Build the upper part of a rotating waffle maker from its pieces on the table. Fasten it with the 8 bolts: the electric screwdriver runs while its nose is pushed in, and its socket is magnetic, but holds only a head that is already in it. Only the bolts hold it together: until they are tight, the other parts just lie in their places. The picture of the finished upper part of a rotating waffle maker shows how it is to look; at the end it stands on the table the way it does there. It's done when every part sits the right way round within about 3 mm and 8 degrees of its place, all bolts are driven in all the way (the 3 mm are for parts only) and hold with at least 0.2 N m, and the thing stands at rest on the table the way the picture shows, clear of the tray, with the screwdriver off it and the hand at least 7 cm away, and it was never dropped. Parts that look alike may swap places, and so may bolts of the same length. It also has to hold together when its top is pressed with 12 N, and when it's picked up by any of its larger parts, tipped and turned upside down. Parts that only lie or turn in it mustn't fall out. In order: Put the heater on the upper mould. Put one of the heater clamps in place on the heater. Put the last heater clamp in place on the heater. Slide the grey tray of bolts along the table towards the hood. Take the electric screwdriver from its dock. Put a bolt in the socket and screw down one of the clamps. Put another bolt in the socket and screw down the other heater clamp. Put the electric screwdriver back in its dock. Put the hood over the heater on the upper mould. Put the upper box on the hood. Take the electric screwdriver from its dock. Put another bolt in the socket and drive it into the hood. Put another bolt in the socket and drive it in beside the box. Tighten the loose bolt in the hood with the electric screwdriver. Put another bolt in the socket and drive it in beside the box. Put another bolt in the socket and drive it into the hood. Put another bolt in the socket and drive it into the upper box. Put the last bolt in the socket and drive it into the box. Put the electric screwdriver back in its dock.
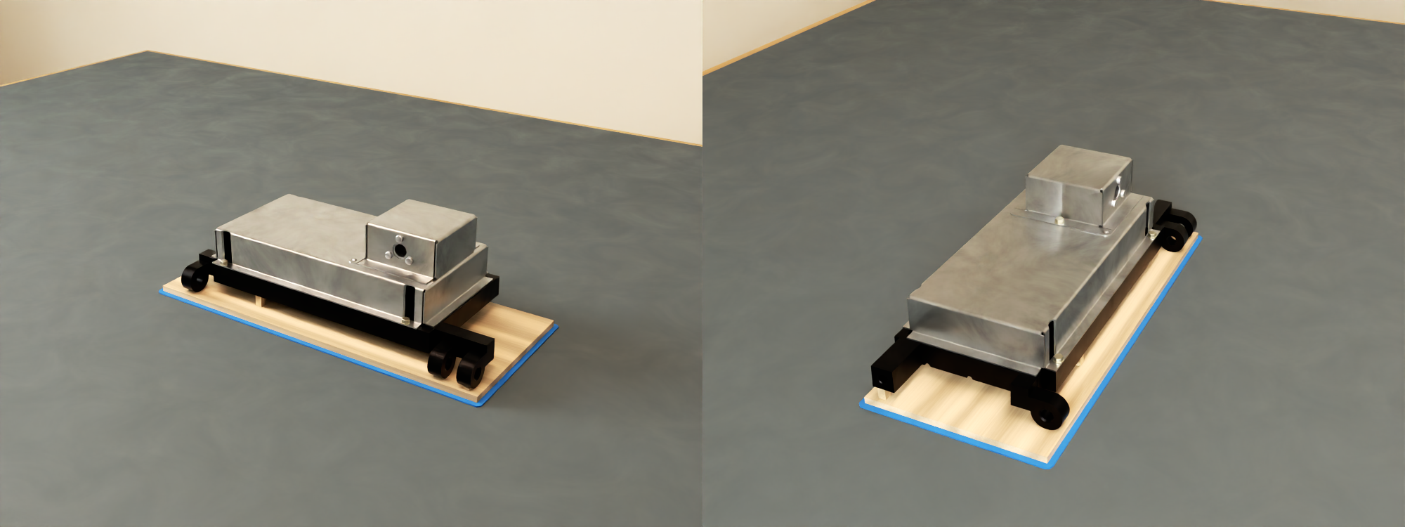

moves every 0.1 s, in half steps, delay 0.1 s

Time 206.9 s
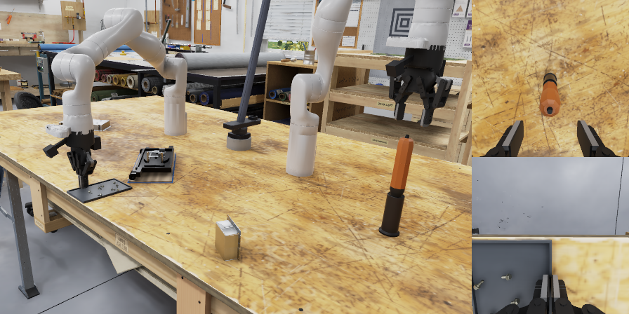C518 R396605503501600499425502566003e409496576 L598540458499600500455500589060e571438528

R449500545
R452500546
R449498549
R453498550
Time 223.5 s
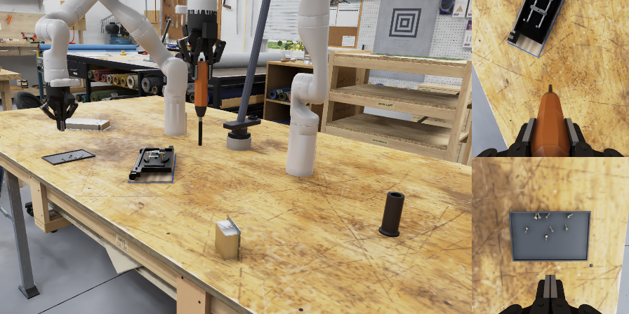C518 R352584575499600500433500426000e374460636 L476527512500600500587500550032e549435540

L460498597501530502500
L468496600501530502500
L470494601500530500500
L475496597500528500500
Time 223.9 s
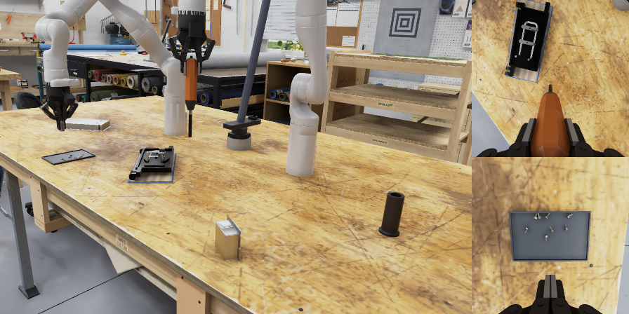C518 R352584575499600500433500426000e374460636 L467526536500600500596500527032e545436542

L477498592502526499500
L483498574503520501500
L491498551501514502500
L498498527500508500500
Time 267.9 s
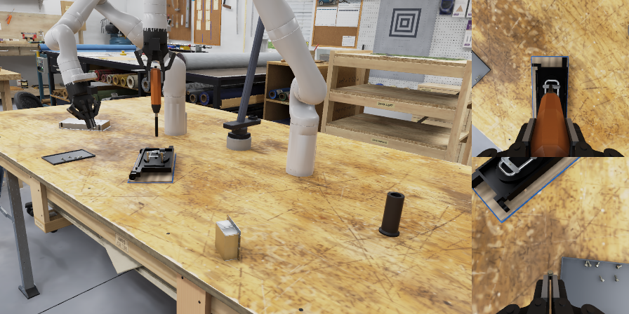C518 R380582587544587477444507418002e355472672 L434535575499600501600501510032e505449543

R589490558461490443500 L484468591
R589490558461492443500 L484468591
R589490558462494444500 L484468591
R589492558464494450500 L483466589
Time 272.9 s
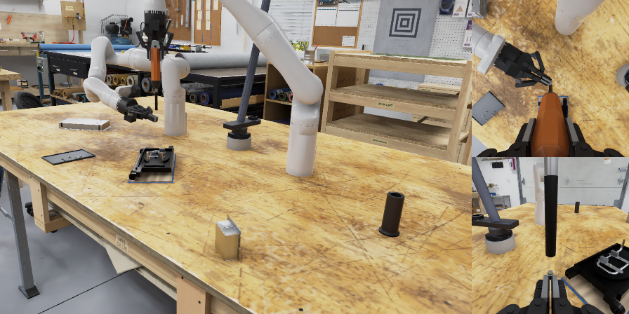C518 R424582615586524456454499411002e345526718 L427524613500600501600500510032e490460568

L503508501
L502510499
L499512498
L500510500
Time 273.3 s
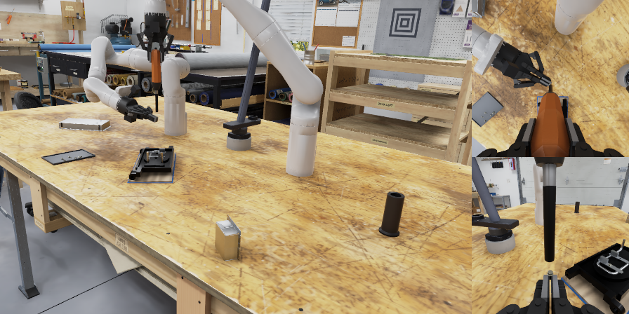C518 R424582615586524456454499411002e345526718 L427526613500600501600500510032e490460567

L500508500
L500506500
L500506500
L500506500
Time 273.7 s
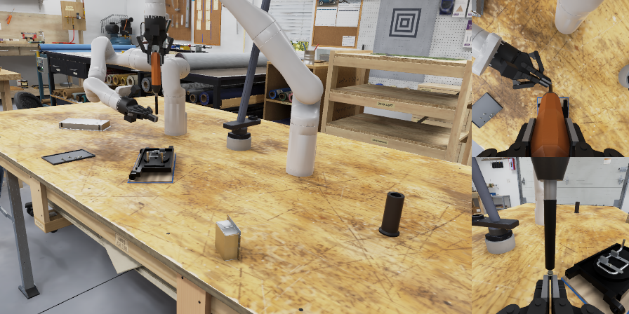C518 R424582615586524456454499411002e345526718 L427528613500600501600500510032e490460566

L500506500
L501508497
L502510499
R500496500499500498500 L500512500
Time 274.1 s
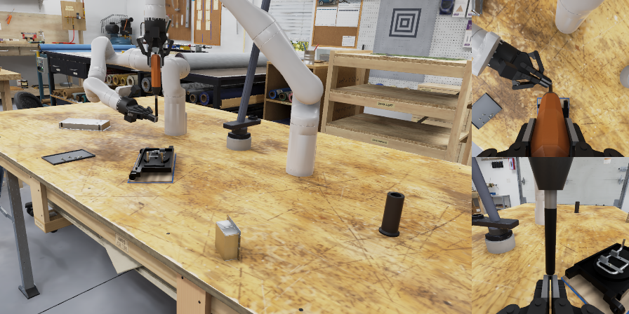C518 R424582615586525456454499411002e345526718 L427530613499600501600501510032e490459566

R503496501498498494500 L500514500
R502496499496500491500
R504496498493500488500 L500510500
R502498499493500488500 L498508501
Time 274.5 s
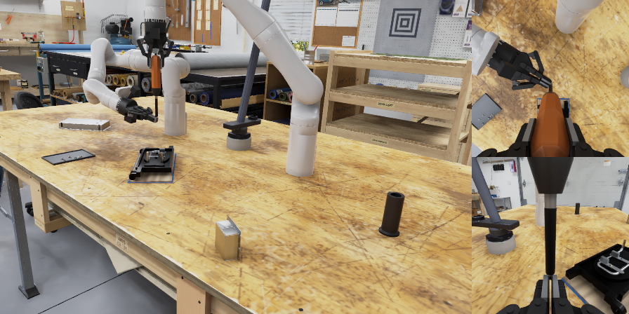C518 R424582615587522456455500411002e344529719 L427531613499600501599501510032e490459565

R502498499493498488500
R502498499496500491500 L498504501
R502498499498500494500 L500500500
L498496501
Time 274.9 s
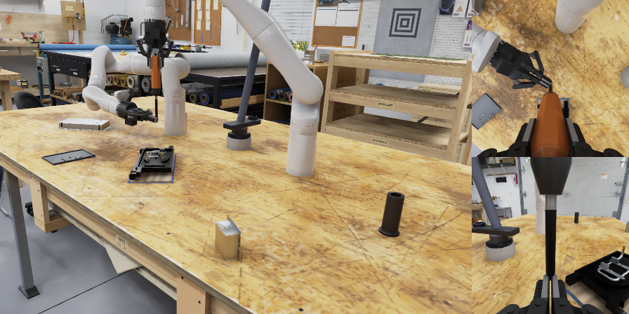C518 R424582615588513455455499411002e345537720 L427531613500600501600500510032e490460566

hold
L498500501
hold
R500498500
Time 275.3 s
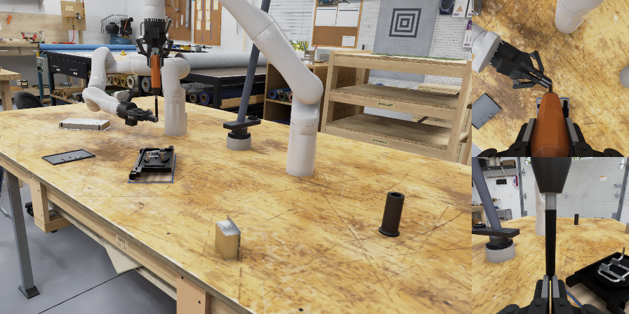C518 R425582615588512455454499411002e345538720 L427530613500600501600500510032e489460566

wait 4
L500500500
hold
R500500500500500500514
R500500500500500500509
hold
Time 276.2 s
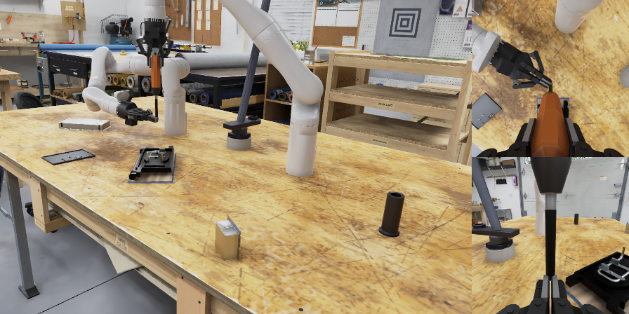C518 R425582615588513455454499411003e345538720 L427531613500600501600500510032e489460566

R500500500
hold
hold
hold
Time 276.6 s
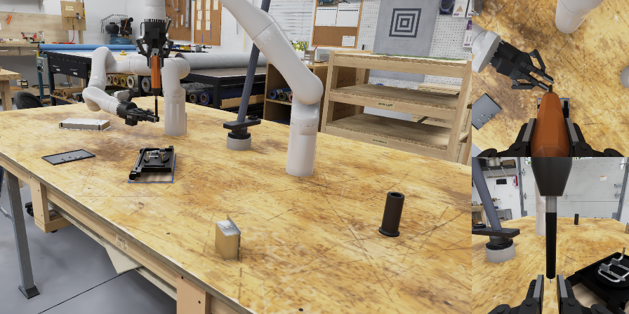C518 R425582615588512455454499411015e345538720 L427531613500600501600500510032e490460566

hold
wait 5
L500488500
L501470497
L504464479
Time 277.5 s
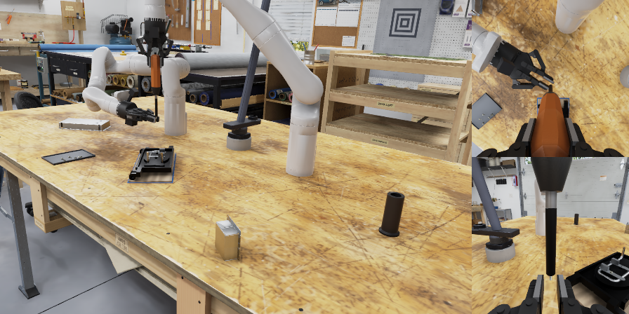C518 R425582615588512455454499411015e345538720 L427529613500600501600500510032e490460566

L509474449
R492496497501500502500 L512494419
R478490494500500506500 L516508407
R461486490504498524500 L518516402
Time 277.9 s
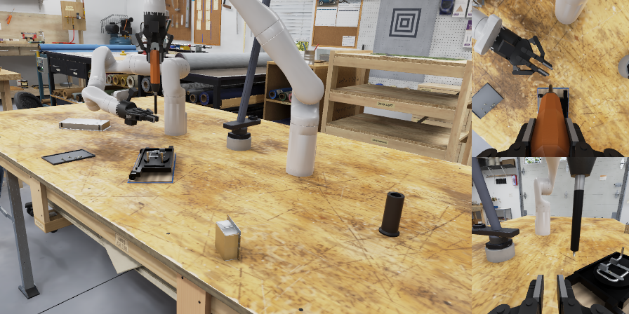C518 R423581614588514455454499411015e345537720 L429526601499600501600501510032e494456560

R451484486507494549500 L519518399
R447482483510492565500 L519520399
R448482485512488571500 L517520400
R447482487513486573500 L518520402
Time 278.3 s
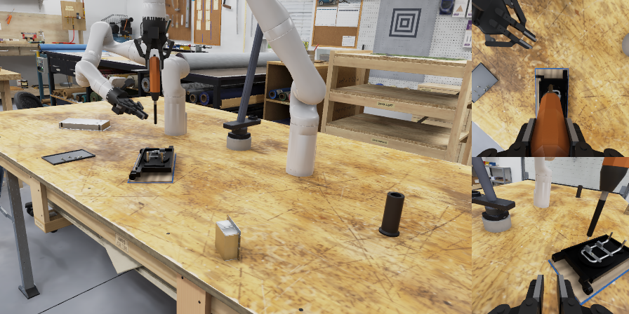C518 R413578611579547460461488409015e346510714 L433531580499600501600501510032e503450546

R447482487515484572500 L518522404
R447482487518482570500 L516524413
R442482485521478571500 L512528430
R442482485523476571500 L507528454
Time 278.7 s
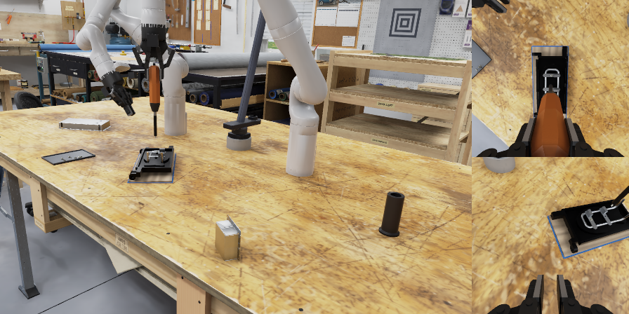C518 R402574608547585477481484403015e362469696 L436536560500600501600500510032e510448537

R444482486524476568500 L505528476
R452482489522480558500 L502526490
R466486492517486541500 L501524497
R479492496512492523500 L500524500
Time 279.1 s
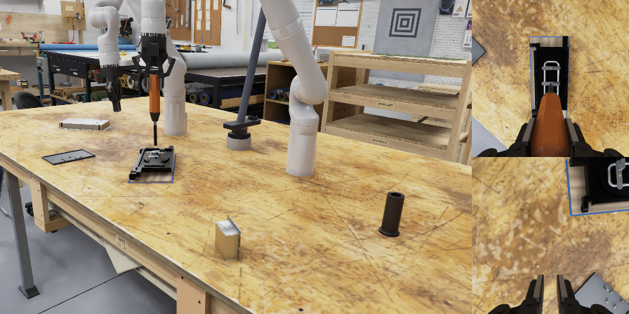C518 R390570605505600497503497400015e389445671 L437543556500600501600500510032e511448534

L498522501
R497498499502500504500 L498516501
L498506501
hold
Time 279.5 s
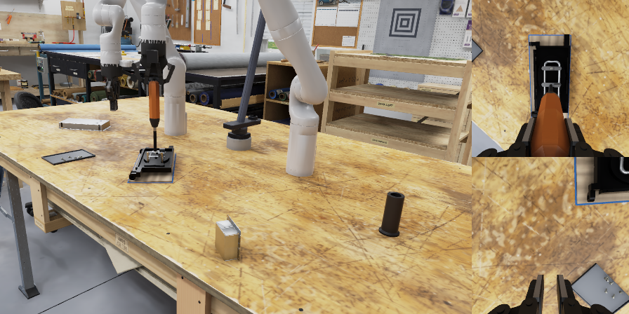C518 R389570605500600500505500400015e390444668 L437547556500600501600500510032e510449533

hold
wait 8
L502500499
hold
L504502498
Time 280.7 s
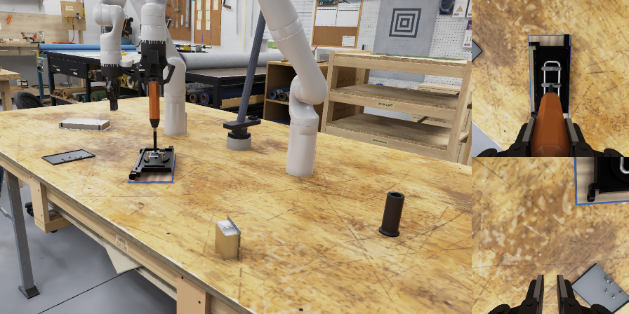C518 R389570605500600500505500400015e390444668 L437548556500600501600500510032e510449533

L502502499
L502502499
L500502500
L500504500
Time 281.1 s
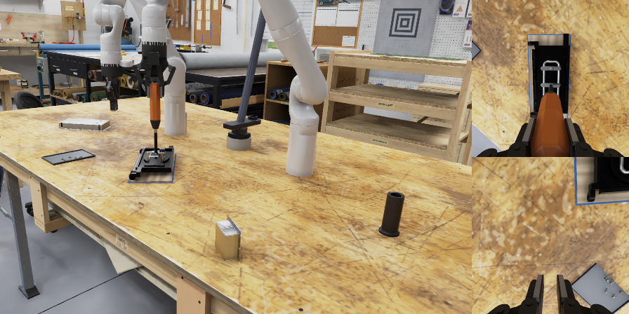C518 R389570605500600500505500400015e390444668 L437548555500600501600500510032e511449533

L500506500
L500506500
L500506500
L500504500
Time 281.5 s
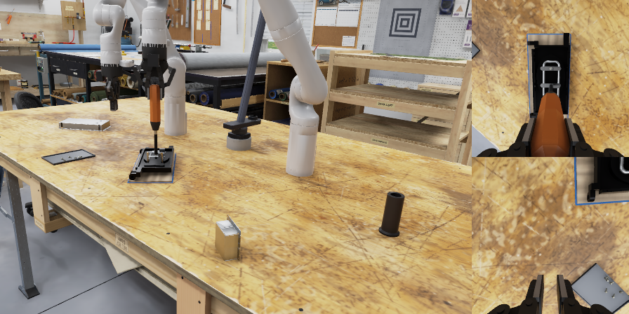C518 R389570605500600500505500400015e390444668 L437550555499600501600500510032e510449533

L500504500
hold
L500498500
hold
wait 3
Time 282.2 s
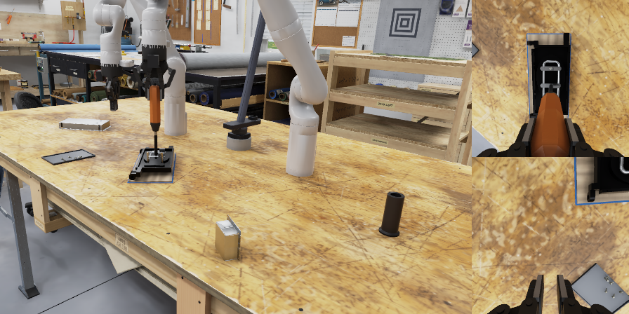C518 R389570605500600500505500400015e390444668 L437550555500600501600500510032e510449533

hold
hold
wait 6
L503498501
L504500500
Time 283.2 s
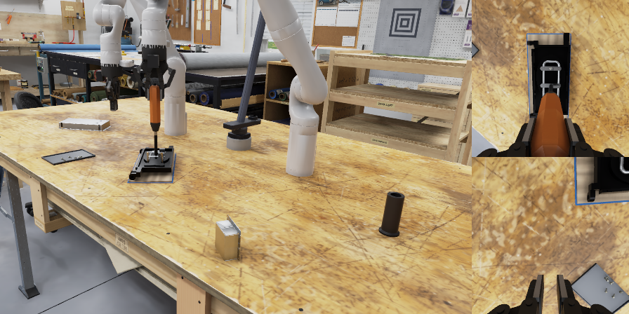C518 R389570605500600500505500400015e390444668 L437550555500600501600500510032e510449533

hold
L502502499
hold
L498502501
hold
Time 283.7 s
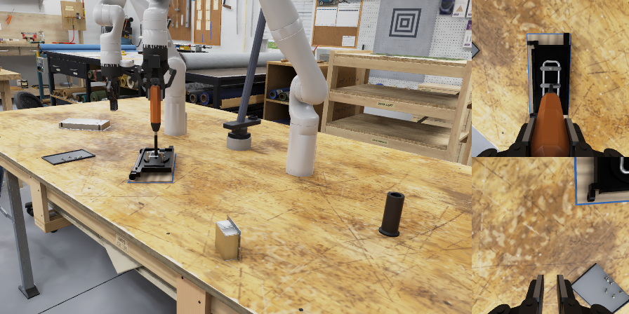C518 R389570605500600500505500400015e390444668 L438550555499600501600501510032e511448533

hold
hold
hold
L500500500
hold
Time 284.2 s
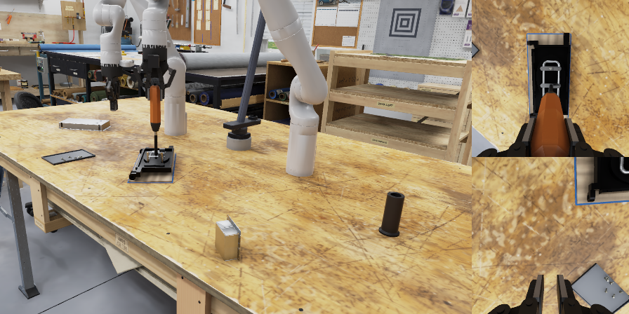C518 R389570605500600500505500400015e390444668 L438550556499600501600501510032e510449533

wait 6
L500504500
L500506500
hold
L500506500
hold
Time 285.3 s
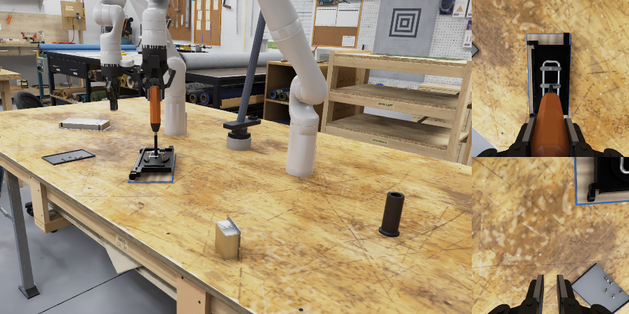C518 R389570605500600500505500400015e390444668 L437551556499600501600500510032e510449533

L500508500
hold
hold
hold
